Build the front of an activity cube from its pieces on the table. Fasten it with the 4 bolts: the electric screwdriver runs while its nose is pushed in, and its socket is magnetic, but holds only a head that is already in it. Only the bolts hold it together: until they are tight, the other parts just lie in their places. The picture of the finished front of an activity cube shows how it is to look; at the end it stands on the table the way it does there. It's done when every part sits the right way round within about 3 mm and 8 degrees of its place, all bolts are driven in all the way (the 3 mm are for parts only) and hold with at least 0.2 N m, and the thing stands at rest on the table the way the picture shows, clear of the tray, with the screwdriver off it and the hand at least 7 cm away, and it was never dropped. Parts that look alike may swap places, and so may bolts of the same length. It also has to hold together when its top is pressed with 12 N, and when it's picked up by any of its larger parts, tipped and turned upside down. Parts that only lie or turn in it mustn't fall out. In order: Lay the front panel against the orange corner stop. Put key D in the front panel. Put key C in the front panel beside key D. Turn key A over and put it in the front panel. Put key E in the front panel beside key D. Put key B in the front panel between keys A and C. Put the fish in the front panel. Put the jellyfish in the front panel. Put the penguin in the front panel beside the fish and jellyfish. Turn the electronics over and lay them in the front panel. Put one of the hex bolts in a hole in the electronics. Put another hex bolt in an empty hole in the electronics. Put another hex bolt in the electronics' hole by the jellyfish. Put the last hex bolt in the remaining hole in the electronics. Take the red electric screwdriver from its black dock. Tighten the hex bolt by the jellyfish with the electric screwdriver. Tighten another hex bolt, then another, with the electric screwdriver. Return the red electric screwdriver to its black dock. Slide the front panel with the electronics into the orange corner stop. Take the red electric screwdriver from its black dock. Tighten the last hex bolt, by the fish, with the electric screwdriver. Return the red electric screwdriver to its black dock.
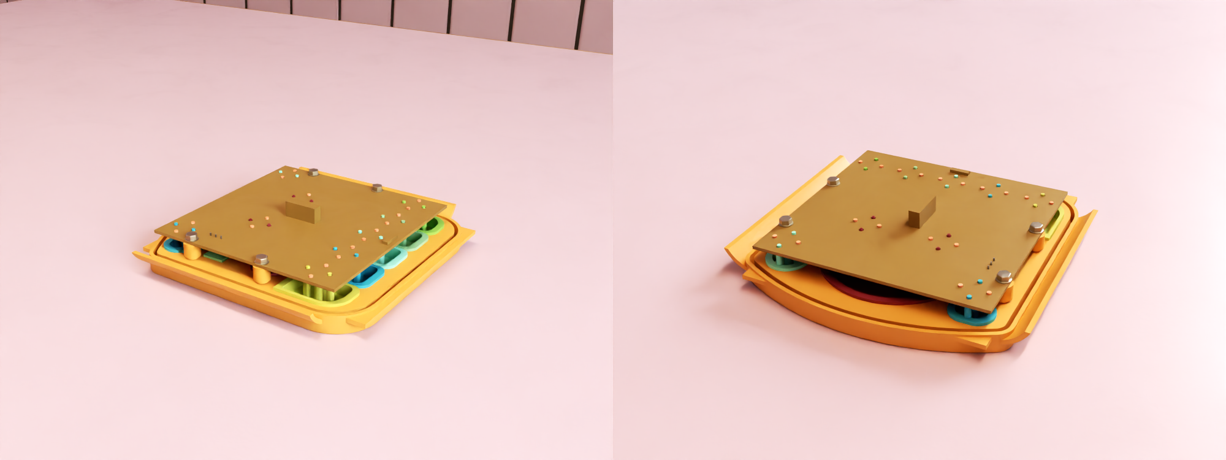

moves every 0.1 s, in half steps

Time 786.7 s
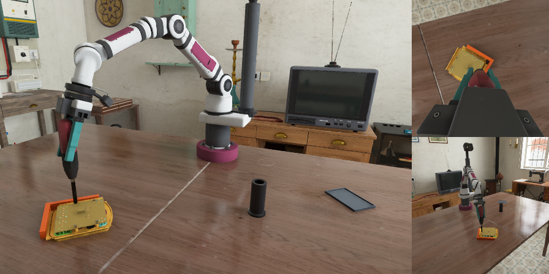C517 R414565409478594474425501566034

R500510500
hold
hold
R500510500
hold
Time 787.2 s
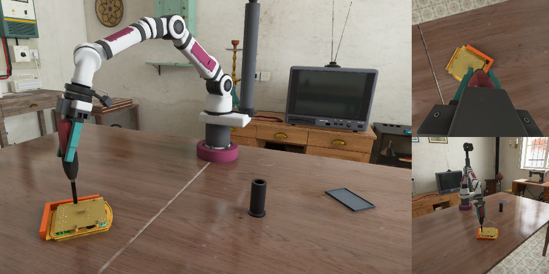C517 R414565408478594474425501566034

hold
hold
hold
hold
hold
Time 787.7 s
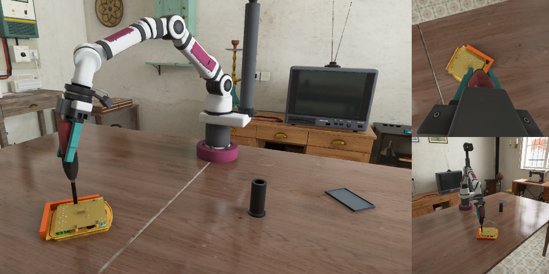C517 R414565408478594474425500566034

hold
hold
hold
hold
hold
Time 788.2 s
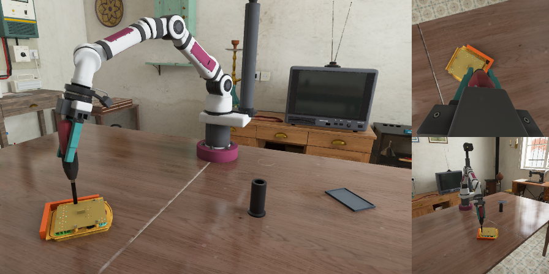C517 R414565408478594474425501566034

hold
hold
hold
hold
hold
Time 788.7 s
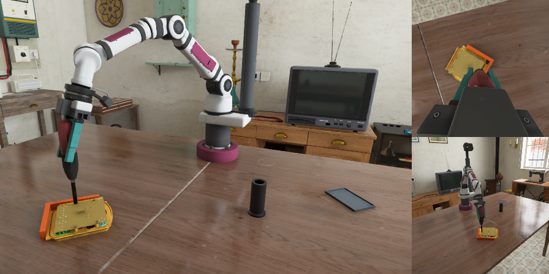C517 R414565408478594474425500566034

hold
hold
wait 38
R501506498502500501500
R503502493505500503500
R509496486510500507500
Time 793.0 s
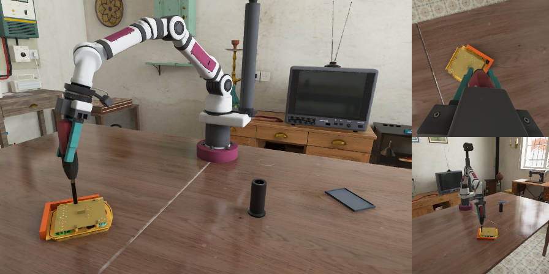C517 R414564407477595477425497566034

R513498477518500513500
R516504470523498517500
R518506466524500520500
R517506468524498520500
R519506469522498519500
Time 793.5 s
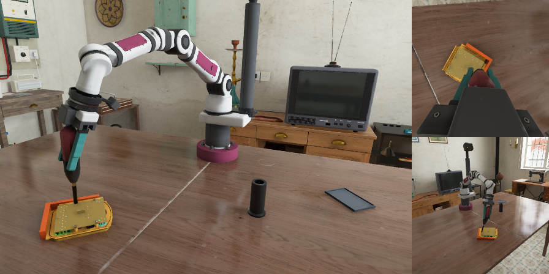C517 R419565400463593499427472562034

R517504473520498518500
R512498479514500513500
R505492489
R498486499496498498500
R496478505491498496500
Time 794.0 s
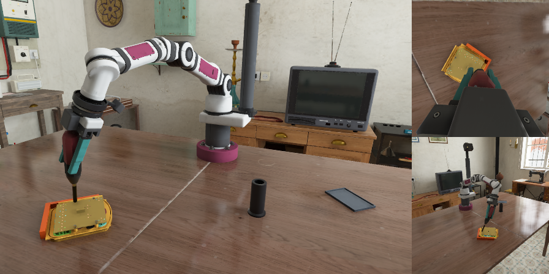C517 R421564397458591505428464560033

R498476499487500494500
R504480486485500491500
R509482476480500486500
R510484469475500482500
R510486465472500480500
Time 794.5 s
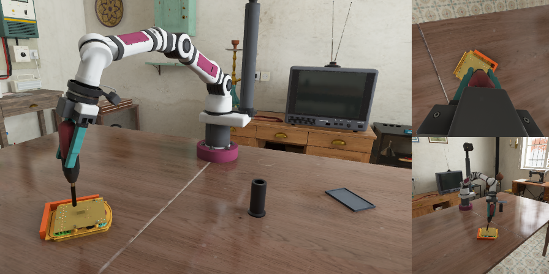C517 R422560392469594489426483565033

R511488463472500480500
R508496473478500485500
R506502483485500491500
hold
hold
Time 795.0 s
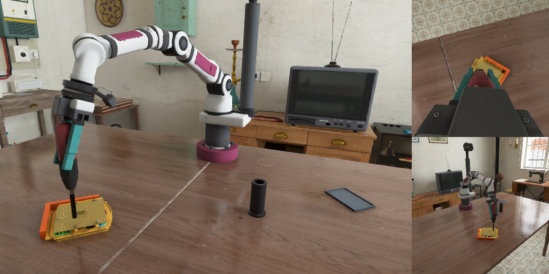C517 R424560387477594475425500566034

R500498500
hold
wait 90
R501498498
R503498495
R505500489
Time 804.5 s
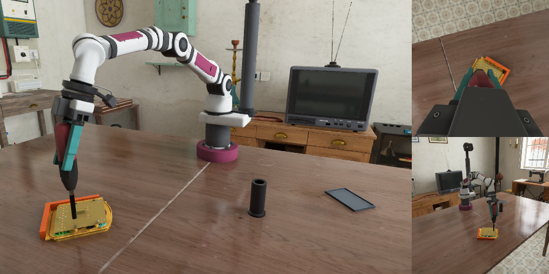C517 R424560386477594475425499566034

R508502484499498497500
R508502484
R506504487500500500500
R503502493
R503502497
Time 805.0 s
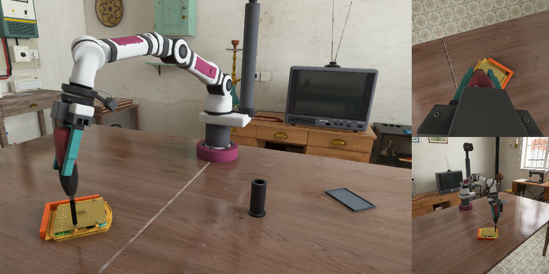C517 R425562383478594475425500566034

hold
R502500501
R500500500
R500502500
hold
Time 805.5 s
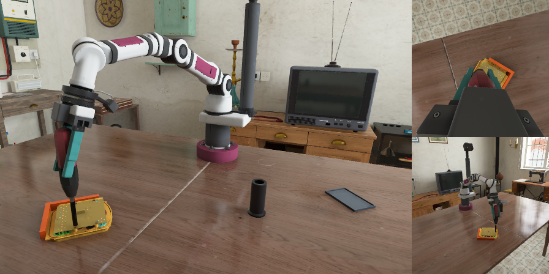C517 R426563383478594475425500566034

R500498500
R500496500
hold
hold
R500496500
hold
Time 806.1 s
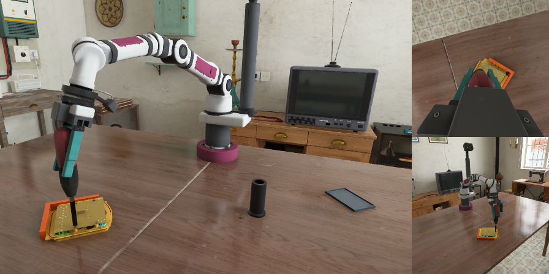C517 R425562383478594475425500566034

R499498502
R499500502
R500502500
R500506500
R500508500
R500508500
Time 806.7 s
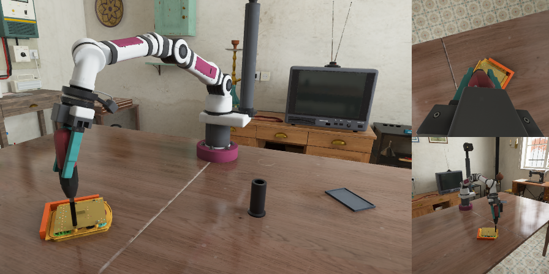C517 R425563383478594475425500566034

R500508500
R502510501
R502508501
R502508501
R500508500
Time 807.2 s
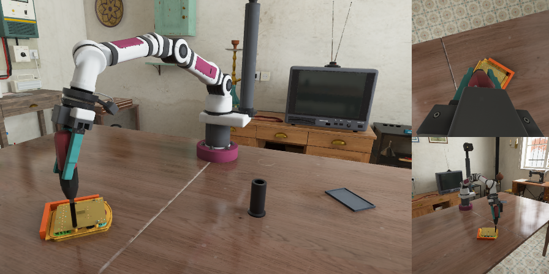C517 R425564383477594475425500566034

R500508500
R500508500
R500508500
R500508500
hold
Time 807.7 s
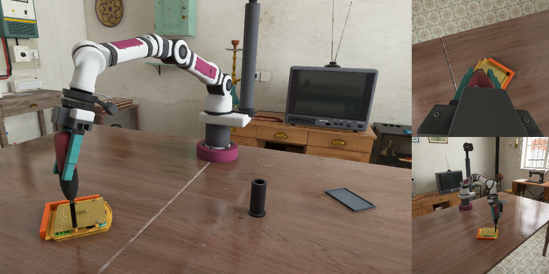C517 R425564383478594475425500566034

R502508501
hold
R502508501
hold
hold
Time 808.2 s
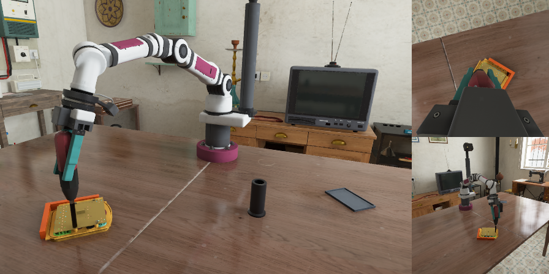C517 R425564383477594474425500566034

R502508501
hold
R502510501
hold
hold
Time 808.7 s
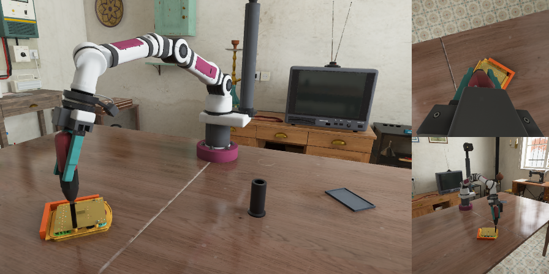C517 R425565383477594474425500566034

hold
hold
hold
hold
hold
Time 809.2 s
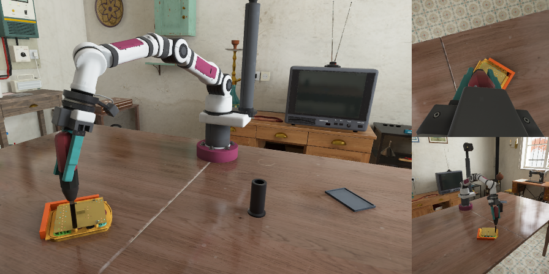C517 R425565383478594474424500565034

R499510502
R499510506
hold
R500508504
hold
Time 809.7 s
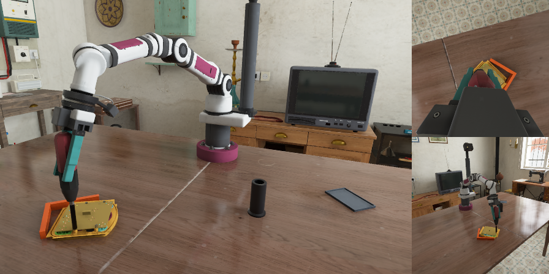C517 R426565382478594473425502566034

hold
hold
hold
hold
hold
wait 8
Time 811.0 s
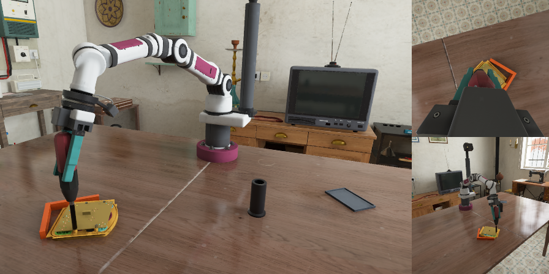C517 R426565382478594473425502566034

hold
hold
hold
hold
hold
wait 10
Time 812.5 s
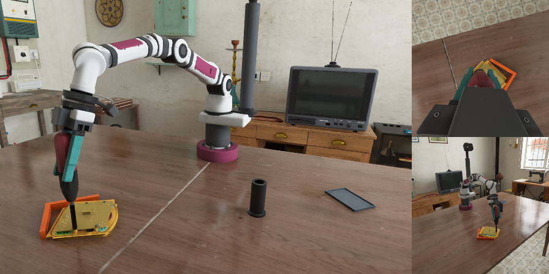C517 R426565382478594473425502566034

hold
hold
hold
hold
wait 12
R499508506
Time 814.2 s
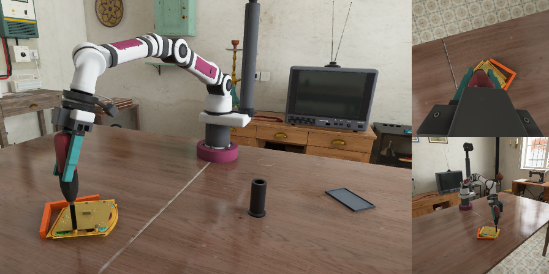C517 R426565382478594473425502566034

R495502511501500498500
R490496517495500496500
R483496527488500492500
R477498536482500487500
R476502542478500485500
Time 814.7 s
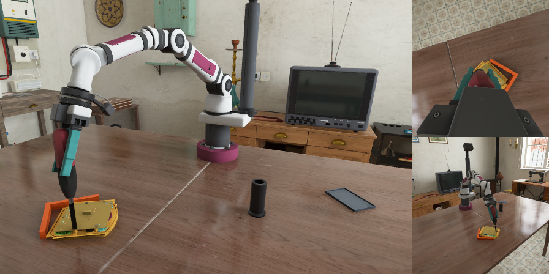C517 R422564386486591460425516564034

R480502544480500486500
R481506542482498487500
R483508536486498487500
R487504527493500492500
R496496518501500498500
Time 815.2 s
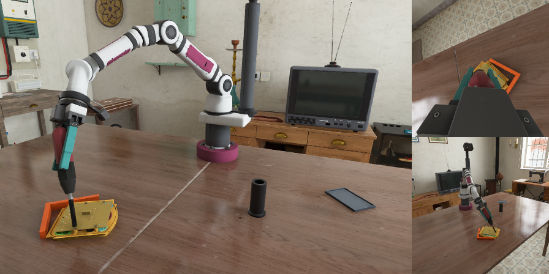C517 R418566395496582443428538559034

R502484501504500502500
R509478491507500503500
R515478487510500507500
R521482488510500507500
R530486487512500508500
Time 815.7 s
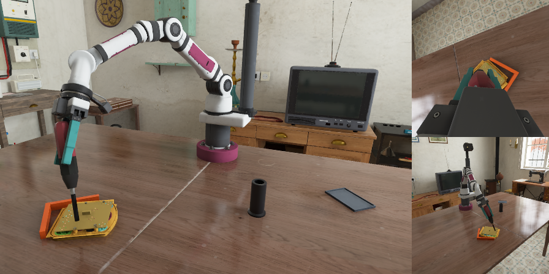C517 R421562393493585448427531561034

R535484487517500510500
R540486485523498513500
R542490484525498514500
R545490483523500513500
R542488484521502512500
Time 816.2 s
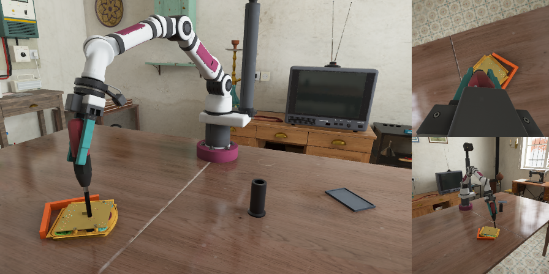C517 R430559390484592464424512564033

R532496488515502509500
R519510493510500507500
R508510497
R503500499
hold
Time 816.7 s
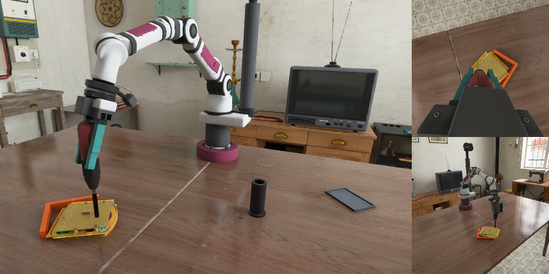C517 R436560387478594474425500566034

hold
hold
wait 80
R502496501
R504480502
R505462503
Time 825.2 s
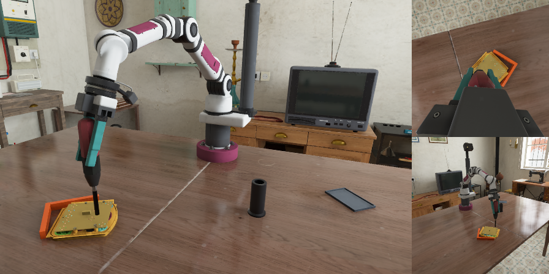C517 R436557388478594474424501566034

R527448508502496501500
R555442514502494501500
R580450522500492500500
R596464525501490498500
R605474526501490498500
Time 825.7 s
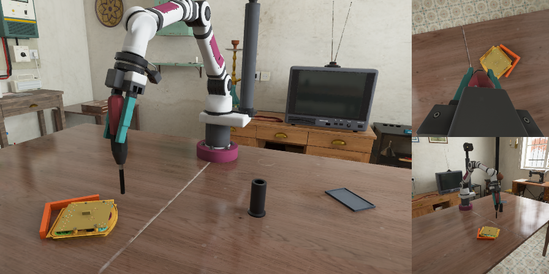C517 R454546392479594473420500560034

R606478523501490498500
R608482524501490498500
R609482526503488499500
R612482530503488497500
R612484530502488496500
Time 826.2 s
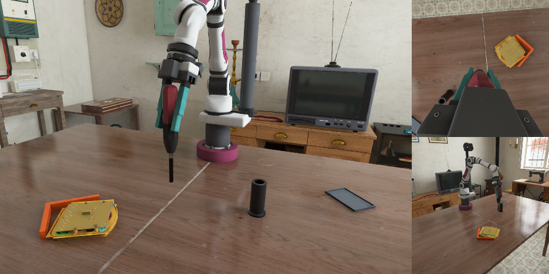C517 R479541397481594471415500553034

R612480530501488498500
R614478529501488498500
R614482529501490498500
R614488529501490498500
R613490528501488498500
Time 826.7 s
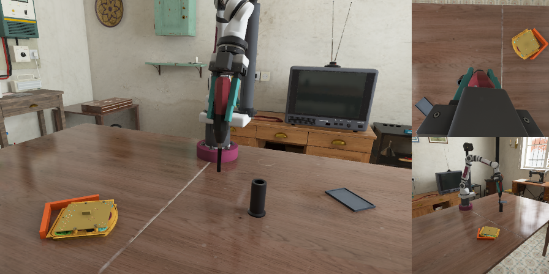C517 R508537404484594469411499545034

R613492528501488498500
R606502527501490498500
R600516527499490497500
R574550521499492497500
R542586513501494498500
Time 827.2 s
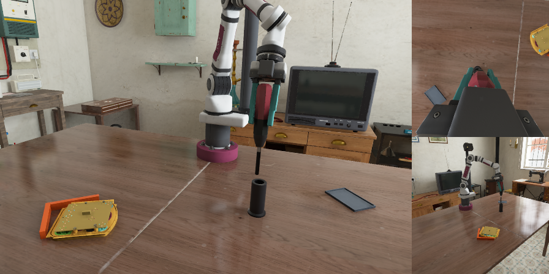C517 R535543410487593467407500537033

R516602503
R504598500
R500576500
R497554501
R497536501
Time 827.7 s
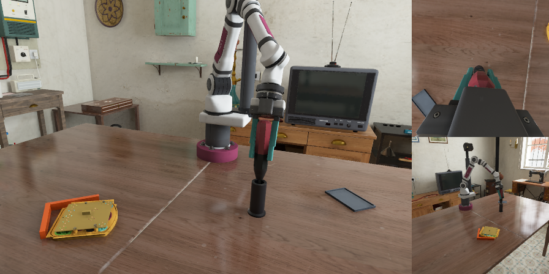C517 R535564409487594467407500536034

R500524500
R500512500
hold
hold
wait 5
R500512500500500500523
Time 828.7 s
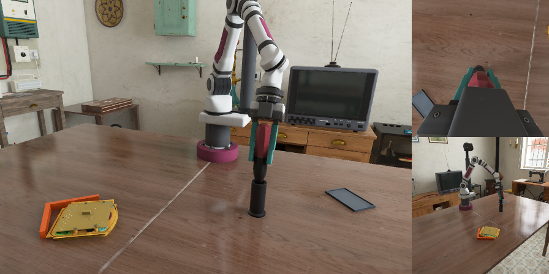C517 R535565409487594467407500536034

hold
hold
hold
R500498500
R502486505
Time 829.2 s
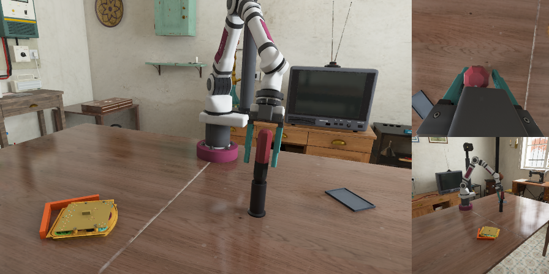C517 R535566409487594467407500536057

R505468513
R510444522
R514422526
R515412529
R513410528
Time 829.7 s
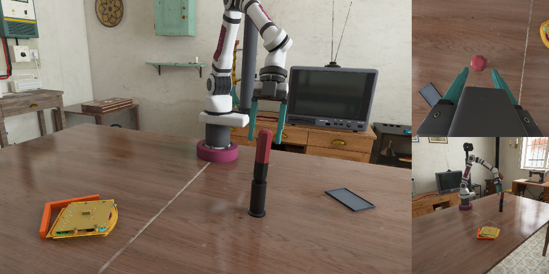C517 R538553414487593467407500536057

R511428525
R504450520
R501474512
hold
hold
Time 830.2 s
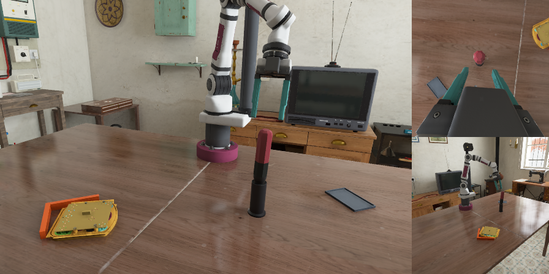C517 R539539419487594467407500536057

R500500500
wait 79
R500500500500500500464
R486500496500502500500
R469498490501504498500
R444500487503510497500
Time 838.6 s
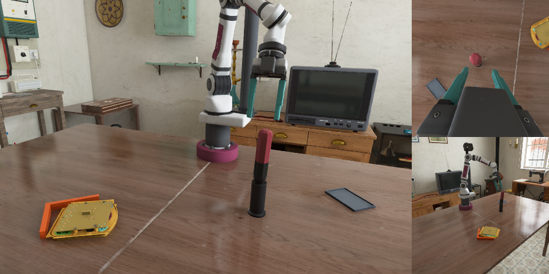C517 R536539418488594468407500537057

R419504484505514498500
R405510482506518496500
R397514479506522496500
R394516477507524499500
R394516477507526499500
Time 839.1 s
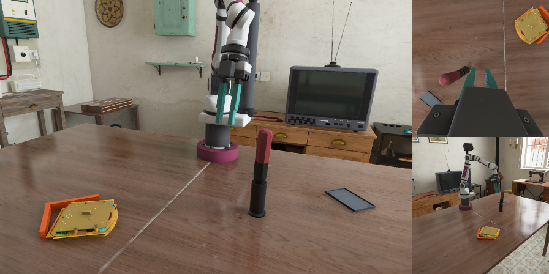C517 R510542413488596477416502553021

R395520475505528498500
R397522474506528496500
R397526474506528496500
R396528476505530498500
R399534480504530500500
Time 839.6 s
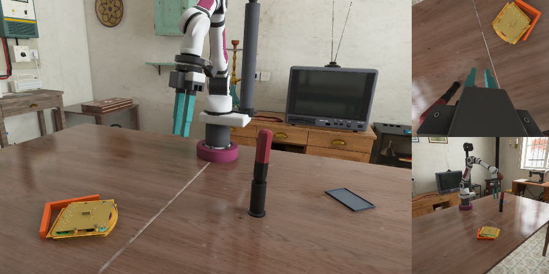C517 R486548408488598485430502571021

R403538481504530500500
R405540482503530499500
R405542482503530499500
R405544480503528499500
R410548480503526499500
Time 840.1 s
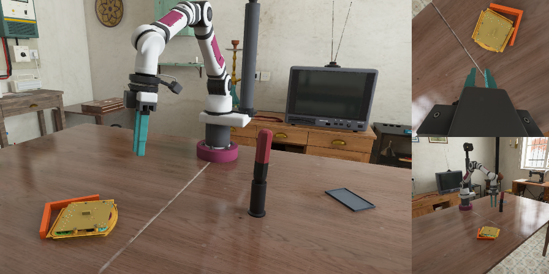C517 R459560403488599493453500588021

R411550483500526500500
R412552486500526500500
R414556486500524500500
R416562485499522502500
R423566486499520502500
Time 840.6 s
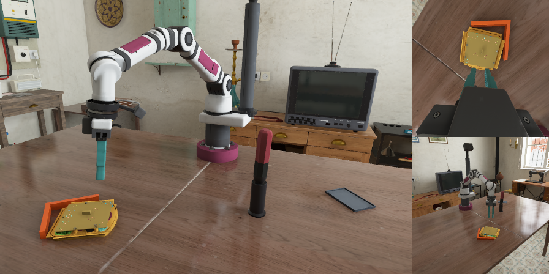C517 R439573401488599497471500596021

R433568487499518502500
R451560491499512502500
R475548493499508502500
R489530495
hold
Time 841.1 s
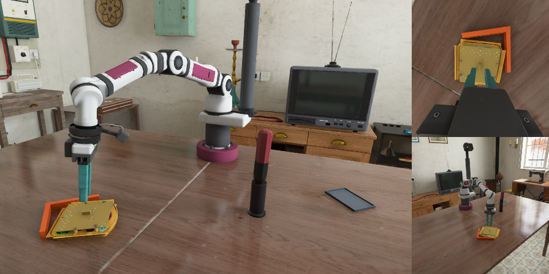C517 R428586399488599498481499598021

R498502499
hold
hold
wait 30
R500506500
R502514501
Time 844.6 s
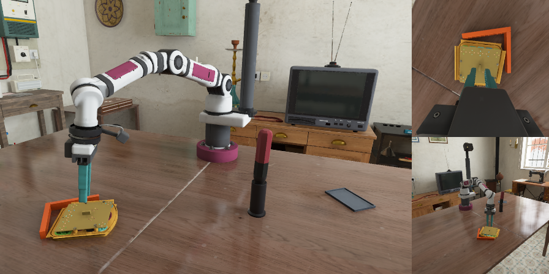C517 R428587399488599498481500598021

R502526501
R503534499
R501536498
R499530497
R498524499
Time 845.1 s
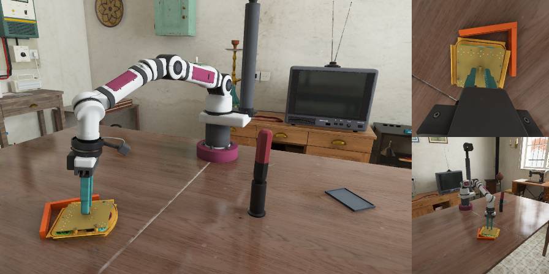C517 R428595399488599498481499598021

R498516499
R499510502
hold
hold
hold
R500500500500500500480
